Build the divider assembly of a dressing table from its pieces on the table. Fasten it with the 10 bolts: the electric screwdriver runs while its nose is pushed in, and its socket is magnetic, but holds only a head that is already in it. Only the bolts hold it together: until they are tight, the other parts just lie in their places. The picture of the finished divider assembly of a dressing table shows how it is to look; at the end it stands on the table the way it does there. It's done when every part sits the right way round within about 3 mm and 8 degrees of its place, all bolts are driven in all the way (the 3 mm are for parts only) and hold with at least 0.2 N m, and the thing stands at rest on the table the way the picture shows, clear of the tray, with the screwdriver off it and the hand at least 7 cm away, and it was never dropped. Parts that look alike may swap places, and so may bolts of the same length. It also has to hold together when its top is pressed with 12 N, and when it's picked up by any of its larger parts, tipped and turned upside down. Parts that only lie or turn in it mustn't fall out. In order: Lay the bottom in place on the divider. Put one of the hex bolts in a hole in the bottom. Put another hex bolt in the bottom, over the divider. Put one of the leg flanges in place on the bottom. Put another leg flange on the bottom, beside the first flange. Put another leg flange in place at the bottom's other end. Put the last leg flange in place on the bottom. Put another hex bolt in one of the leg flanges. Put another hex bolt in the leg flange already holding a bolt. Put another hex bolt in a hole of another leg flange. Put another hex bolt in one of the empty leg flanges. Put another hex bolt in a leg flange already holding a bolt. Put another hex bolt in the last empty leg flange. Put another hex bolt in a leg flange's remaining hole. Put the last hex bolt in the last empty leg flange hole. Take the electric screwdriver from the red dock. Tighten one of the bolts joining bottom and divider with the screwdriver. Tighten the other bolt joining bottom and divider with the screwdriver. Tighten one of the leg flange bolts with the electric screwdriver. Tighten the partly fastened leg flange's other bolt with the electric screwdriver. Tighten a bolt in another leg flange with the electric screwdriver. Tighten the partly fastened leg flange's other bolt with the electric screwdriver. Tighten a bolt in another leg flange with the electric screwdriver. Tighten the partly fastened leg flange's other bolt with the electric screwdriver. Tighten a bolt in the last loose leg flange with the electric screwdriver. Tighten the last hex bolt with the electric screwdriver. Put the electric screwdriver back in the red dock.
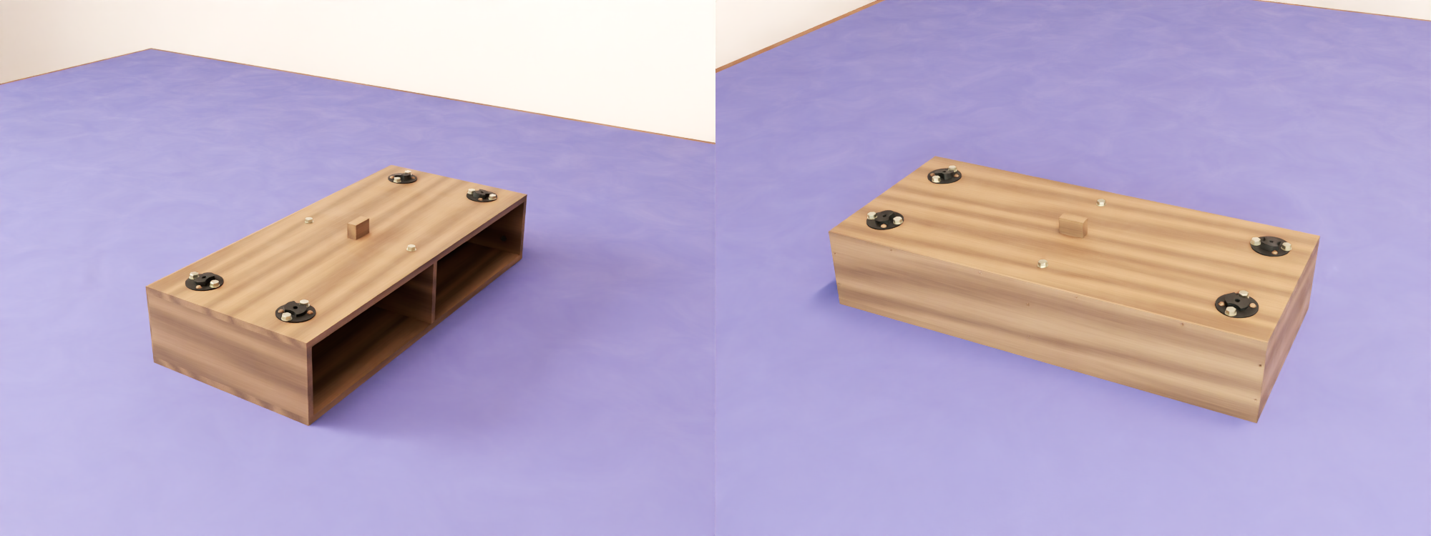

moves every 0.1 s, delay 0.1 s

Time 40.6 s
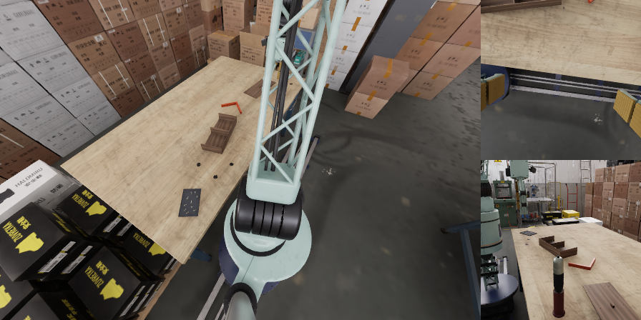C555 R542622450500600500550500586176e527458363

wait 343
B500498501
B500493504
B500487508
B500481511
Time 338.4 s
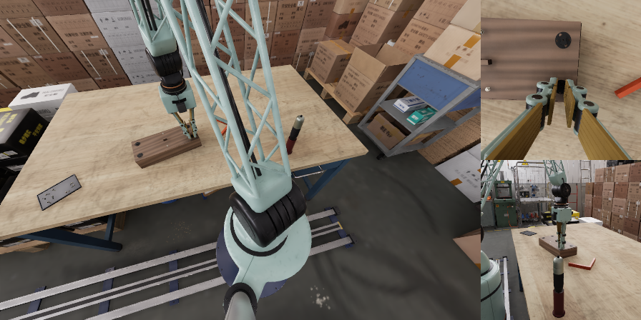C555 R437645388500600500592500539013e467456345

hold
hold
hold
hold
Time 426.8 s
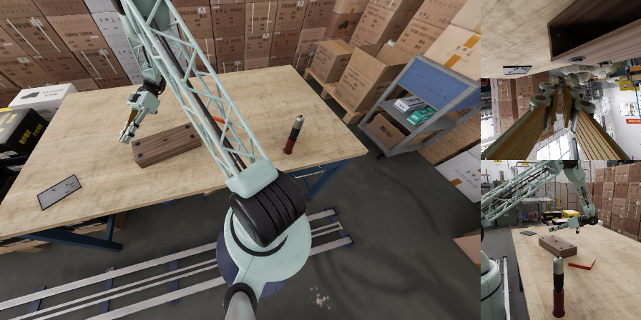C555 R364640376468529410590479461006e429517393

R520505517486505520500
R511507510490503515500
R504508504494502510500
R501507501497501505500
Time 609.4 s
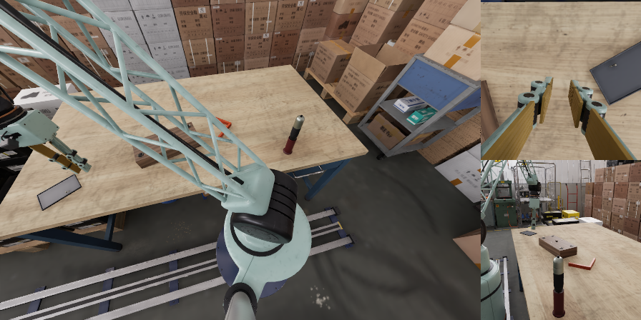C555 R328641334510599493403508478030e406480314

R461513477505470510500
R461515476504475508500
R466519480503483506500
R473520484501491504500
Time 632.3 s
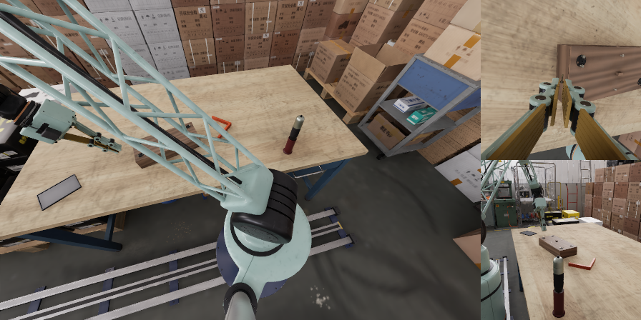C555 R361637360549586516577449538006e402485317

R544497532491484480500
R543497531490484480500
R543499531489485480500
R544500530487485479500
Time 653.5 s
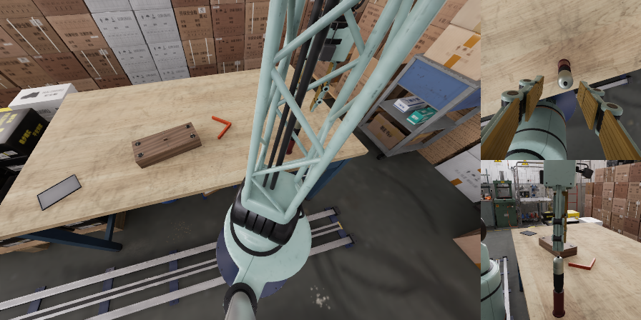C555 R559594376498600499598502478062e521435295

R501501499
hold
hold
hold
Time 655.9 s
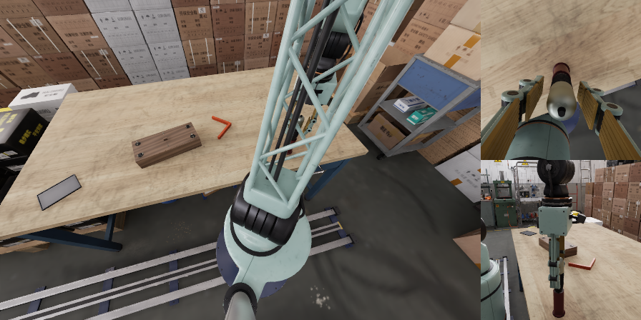C555 R560626374500600500597500474062e533441320

hold
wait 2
R500500500500500500461
hold
hold
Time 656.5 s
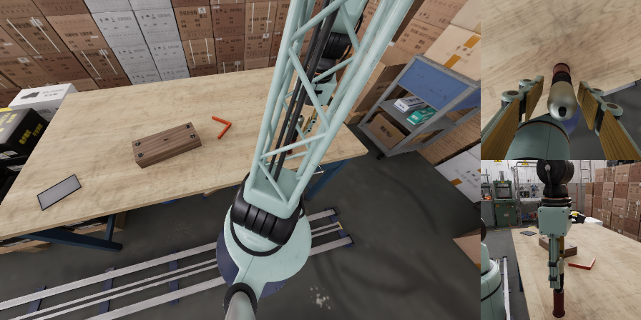C555 R560626374500600501597500474062e533441320

hold
hold
hold
hold
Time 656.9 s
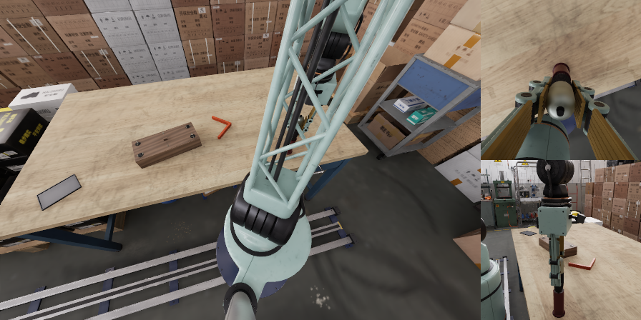C555 R560626374500600501597500474035e533441320

hold
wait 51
R500496500
R500488500
R500476500
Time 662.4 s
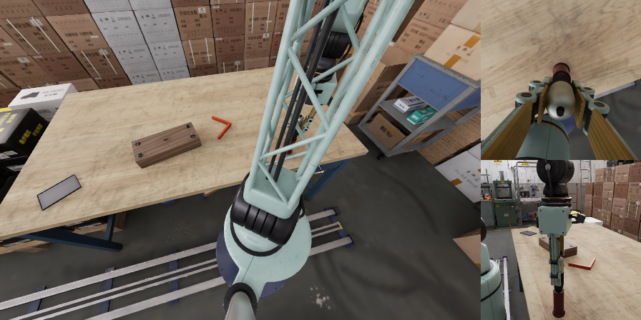C555 R560626374500600500597500474035e533441319

R500462501
R500455501
R499454500
R498458502499498500500
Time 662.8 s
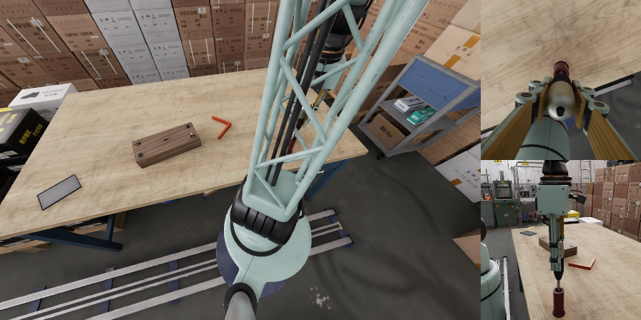C555 R560610374500600501596500474035e527437306

R496461505499495500500
R487471512499492500500
R471485521500488501500
R458497528500485501500
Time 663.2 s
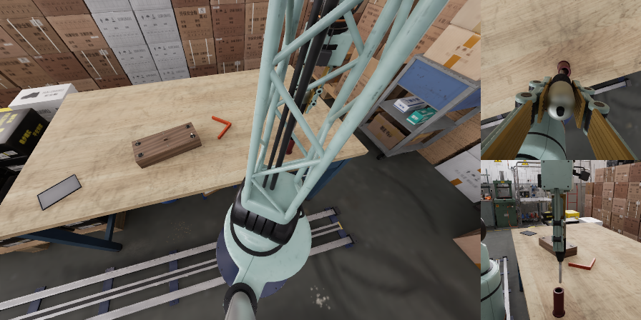C555 R556595378501600500598499482035e520435295

R451501527501486501500
R449500524502487502500
R449498520502489504500
R448498517501489504500
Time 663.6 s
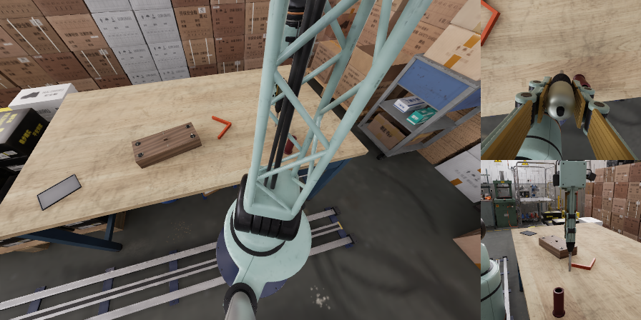C555 R535595388504600499600496502035e518436300

R446499514501490504500
R444500512501490503500
R445500511500490504500
R445501509500490504500
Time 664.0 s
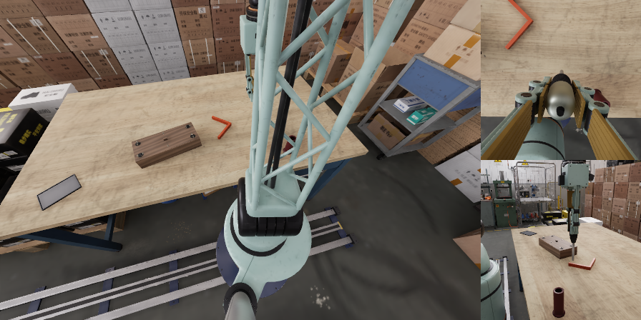C555 R513595394503600500599497517035e513436303

R446501505500491504500
R446500501501491504500
R445500500500491503500
R445501498500490503500
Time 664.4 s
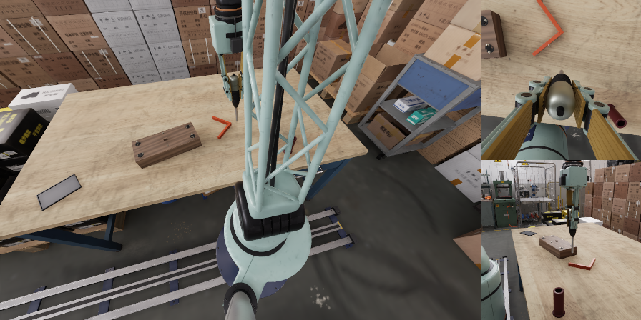C555 R490595396503600501595497530035e508437307

R446502495499490503500
R447502491500490504500
R447502489500491504500
R447502487499490503500
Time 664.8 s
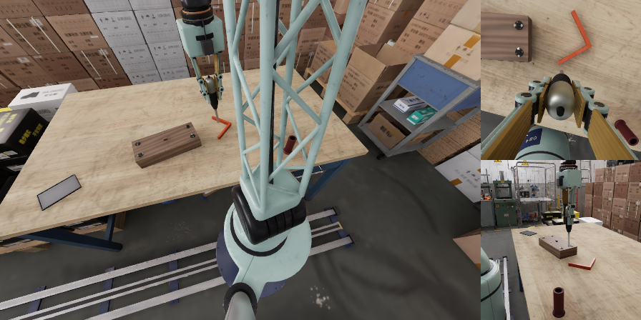C555 R467596394503600501590497544035e502438309

R447502486499489503500
R446503485499489503500
R446503483499489503500
R445504482499488503500
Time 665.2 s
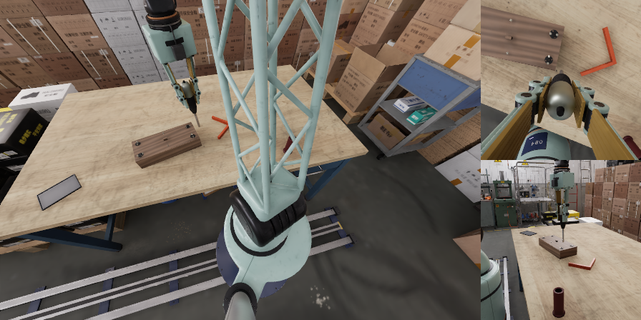C555 R448597389502600501583497555035e494439311

R446505481499487503500
R448506481499486503500
R450507480498485503500
R455510481498485503500
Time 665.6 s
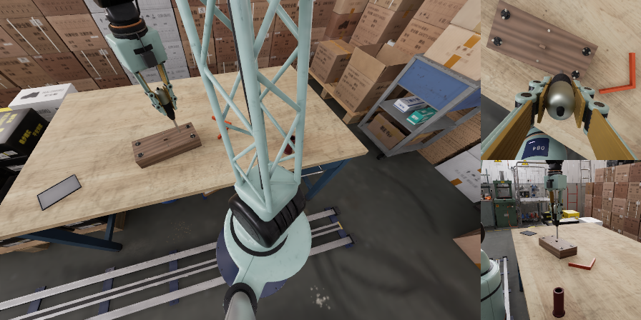C555 R423600380502600501569498572035e484441312

R463512483499485503500
R473512487499487503500
R484512492499490502500
R493509497499494502500
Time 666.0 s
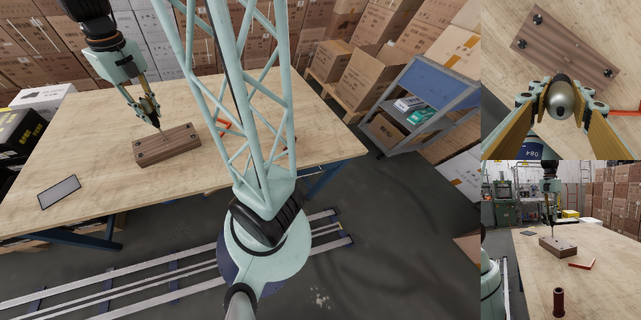C555 R409605373501600501554499584035e474443314

R498504500
R500500500
hold
hold
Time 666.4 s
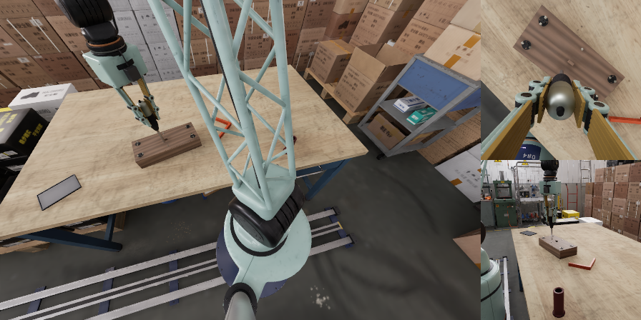C555 R407607373500600500551500586035e473444315

hold
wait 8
R501500500
R505502498
R508505495
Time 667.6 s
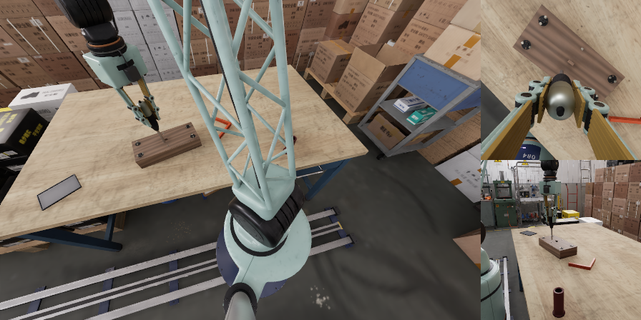C555 R408608373500600500551500586035e473444315

R508506495
R505505498
R502502500
hold
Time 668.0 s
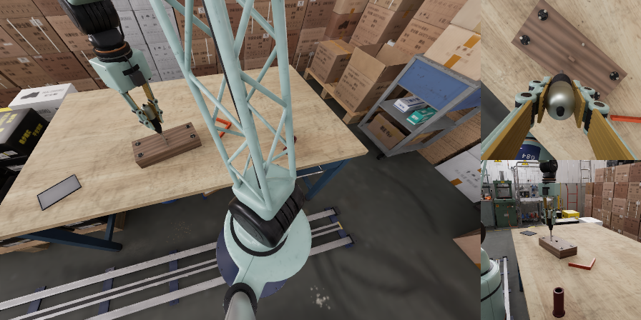C555 R410610371499600500551500586035e474444315

hold
R500499499
hold
hold
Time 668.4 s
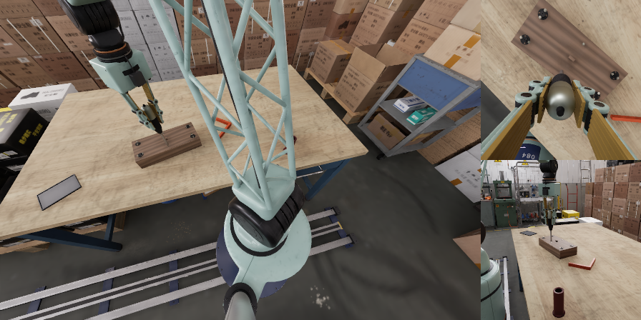C555 R410610371500600500551500586035e473444315

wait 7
R501500500
R501501500
R500501500
R499501500
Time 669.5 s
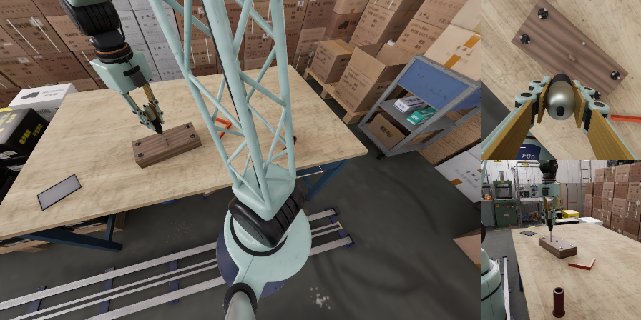C555 R411611371500600500551500586035e473444316

R499500499
R499500498
hold
R499500499
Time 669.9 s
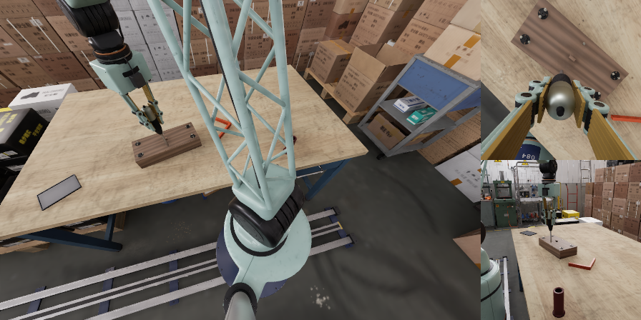C555 R410611371500600500551500586035e473444315

hold
R500501500
R500502500
R500503500
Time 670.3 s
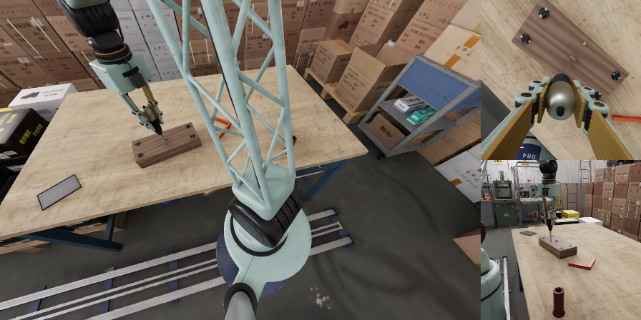C555 R410611371500600500551500586035e472444316

R500504500
hold
hold
hold
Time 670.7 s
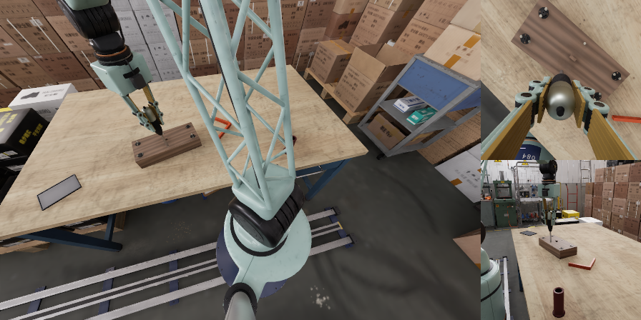C555 R410612371500600500551500586035e472444316

hold
hold
hold
hold
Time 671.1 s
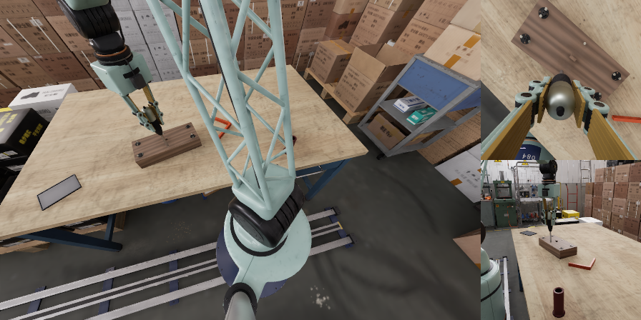C555 R410612371500600500551500586035e472444316

hold
R500503500
hold
hold
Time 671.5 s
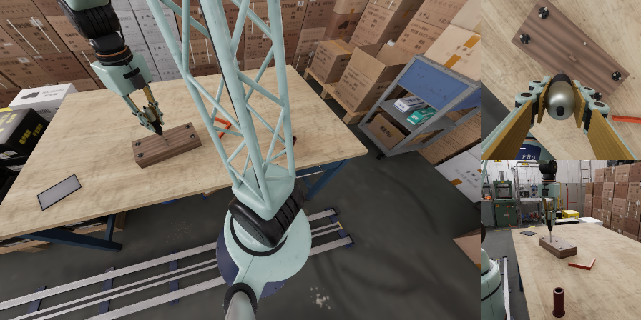C555 R410612371500600500551500586035e472444316

hold
R500503500
hold
hold
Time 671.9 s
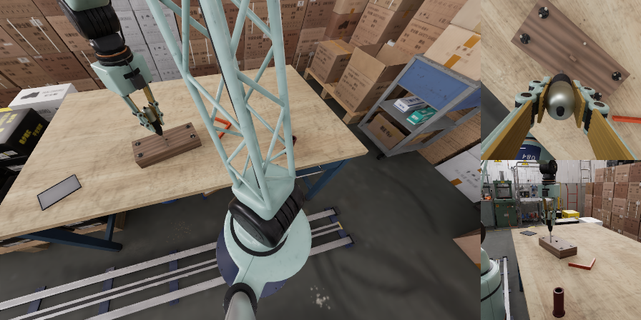C555 R410612371500600500551500586035e472444316

hold
hold
R500503500
hold
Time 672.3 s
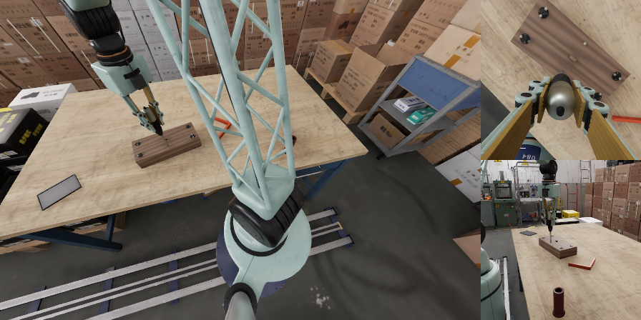C555 R410612371500600500551500586035e472444316

hold
hold
hold
R500503500
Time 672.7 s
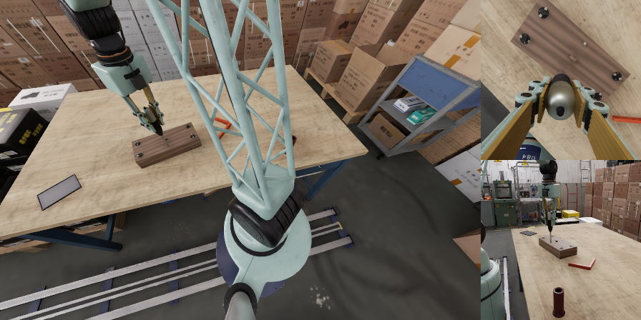C555 R410613371500600500551500586035e472444316

hold
hold
hold
hold
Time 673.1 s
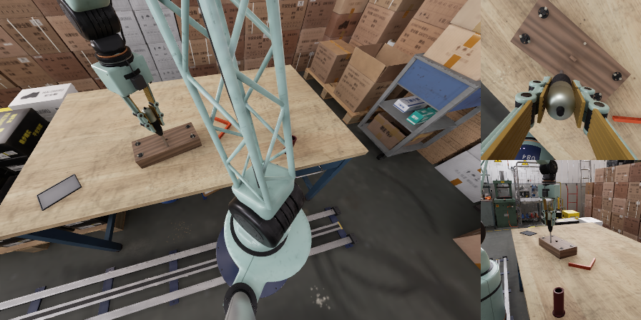C555 R410613371500600500551500586035e472444317

R500503500
hold
hold
hold
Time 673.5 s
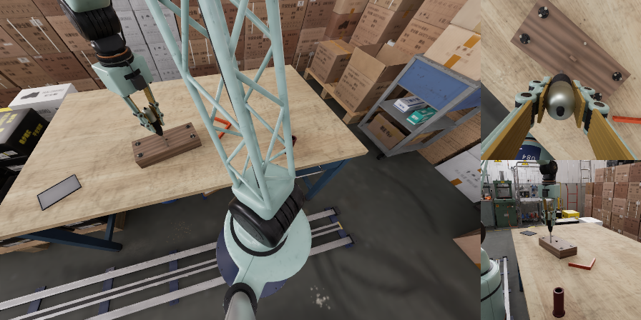C555 R410613371500600500551500586035e471444317

hold
R500503500
hold
hold
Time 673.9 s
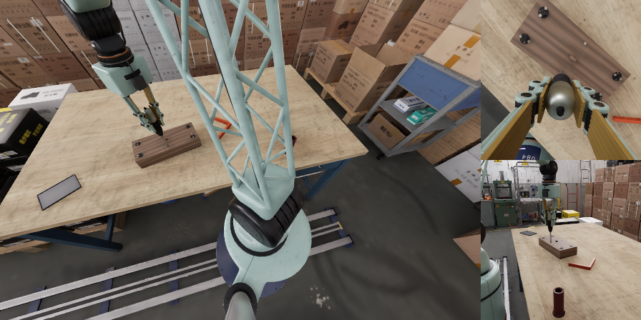C555 R410613371500600500551500586035e471445317

hold
hold
R499503500
hold
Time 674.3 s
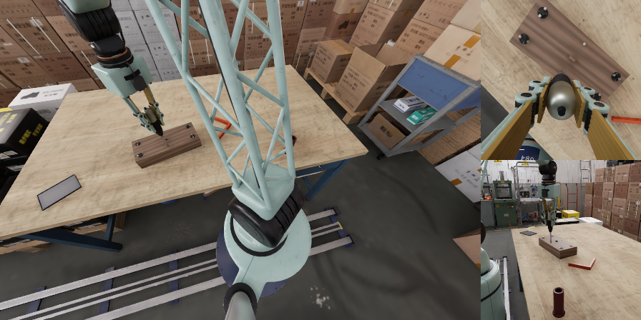C555 R410613371500600501550499586035e472444316

hold
hold
R500503499
hold
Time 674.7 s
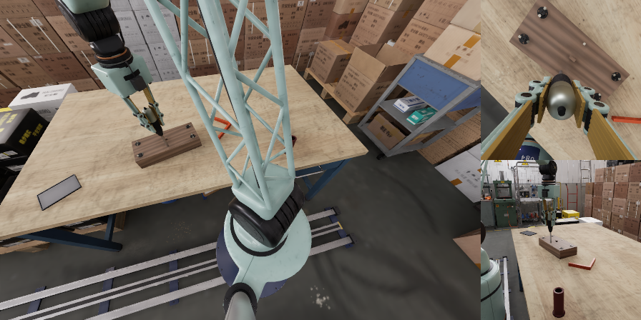C555 R410613371500600501551499586035e471445316

hold
hold
hold
hold
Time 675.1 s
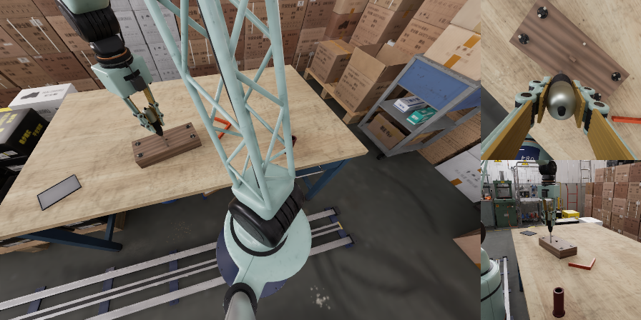C555 R410613371500600501551499586035e471444316

hold
hold
hold
hold
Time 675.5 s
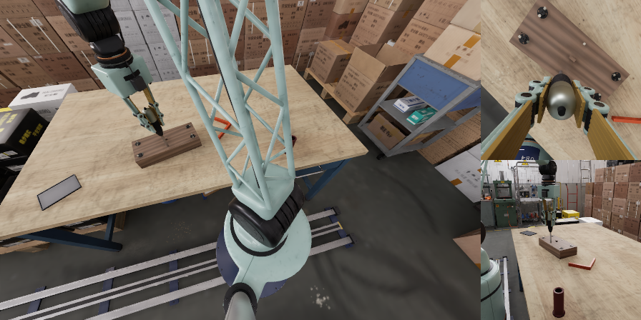C555 R410613371500600501551499586035e471444316

R500502500
R501501501498500501500
R502500503
R503499504497500502500
R503499506497500502500
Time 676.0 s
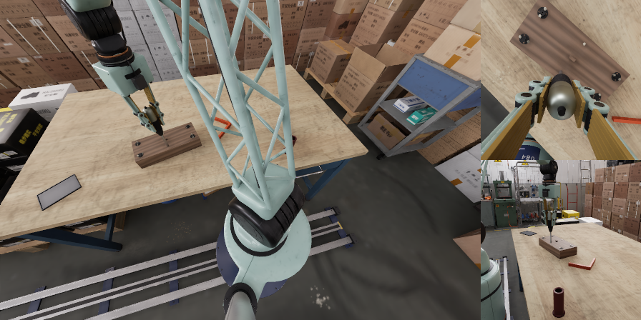C555 R411613371499600499550501586035e472444317

R505501507496500502500
R505502509496500502500
R506502510495500503500
R507503510495500503500
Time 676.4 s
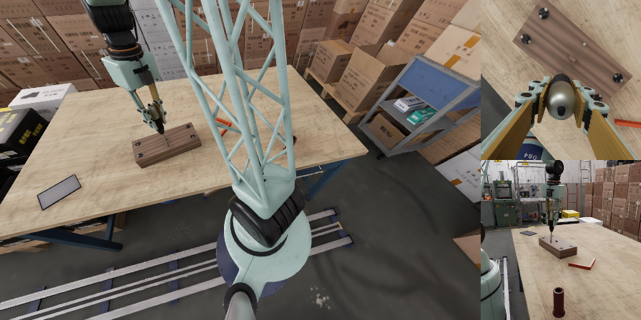C555 R412613374495600492550510586035e474445321

R507503510495501502500
R506503509496501502500
R506504509496500502500
R507504510495500502500
